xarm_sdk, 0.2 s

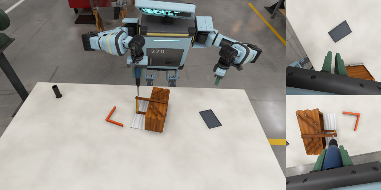R 430 -172 1113, 0 0 -100, 1 -100 0, 34. L 401 310 1053, 0 0 -100, 87 -49 0, 11. Base. Camera 1283 -98 1823, -70 -4 -71, -5 100 0
right.set_servo_cartesian([430.2, -171.6, 1112.8, -179.8, -0.1, 0.3])
right.set_gripper_position(263)
left.set_servo_cartesian([400.9, 310.5, 1052.6, 179.8, 0.2, 60.4])
left.set_gripper_position(83)
base.move(0.0, 0.0, 0.0)

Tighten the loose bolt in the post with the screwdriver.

right.set_servo_cartesian([428.6, -180.7, 1104.7, -179.9, 0.0, 0.3])
right.set_gripper_position(4)
left.set_servo_cartesian([400.8, 310.6, 1052.1, 179.8, 0.2, 60.4])
base.move(0.0, -0.2, 0.0)
